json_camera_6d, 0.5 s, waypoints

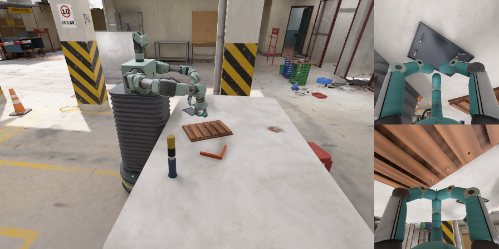R 115 -64 1426, 16 68 72, -57 -53 63, 1, tips 0 -9 132, 7 4 131, -7 4 131. L 37 -166 1699, -13 92 37, 99 9 13, 12, tips 0 14 133, 12 -7 133, -12 -7 133. Base. Camera 702, 0 -88 -47
{"right": {"position": [0.115, -0.064, 1.426], "rotation": [-0.807, 0.509, -0.299, -0.568, -0.534, 0.626], "gripper": 0.001, "thumb": [0.000, -0.009, 0.132], "index": [0.007, 0.004, 0.131], "middle": [-0.007, 0.004, 0.131]}, "left": {"position": [0.037, -0.166, 1.699], "rotation": [-0.087, -0.379, 0.921, 0.987, 0.092, 0.131], "gripper": 0.012, "thumb": [0.000, 0.014, 0.133], "index": [0.012, -0.007, 0.133], "middle": [-0.012, -0.007, 0.133]}, "base": [0.000, 0.000, 0.000]}

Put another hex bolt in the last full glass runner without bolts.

{"right": {"position": [0.097, -0.016, 1.352], "rotation": [-0.828, 0.377, -0.416, -0.557, -0.460, 0.692], "gripper": 0.000, "thumb": [0.000, -0.007, 0.131], "index": [0.004, 0.002, 0.129], "middle": [-0.004, 0.002, 0.129]}, "left": {"position": [0.009, -0.153, 1.743], "rotation": [0.151, -0.458, 0.876, 0.989, 0.069, -0.135], "gripper": 0.012, "thumb": [0.000, 0.014, 0.133], "index": [0.012, -0.007, 0.132], "middle": [-0.012, -0.007, 0.133]}, "base": [0.000, 0.000, 0.000]}
